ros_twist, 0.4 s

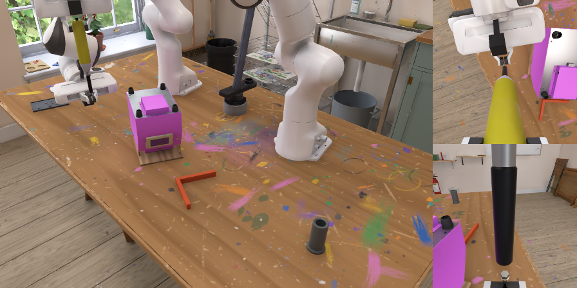R 578 -87 213, 20 97 -16, 98 -21 0, 2. L 581 -74 447, 0 0 -100, -93 36 0, 34. Camera 1031 974 735, -58 -61 -54, -73 69 0

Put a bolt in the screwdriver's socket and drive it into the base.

right_twist: {linear: {x: 0.000, y: 0.000, z: 0.005}, angular: {x: 0.00, y: 0.00, z: 0.00}}
right_gripper: {position: 0.000}
left_twist: {linear: {x: 0.000, y: 0.000, z: 0.000}, angular: {x: 0.00, y: 0.00, z: -0.01}}
left_gripper: {position: 0.000}
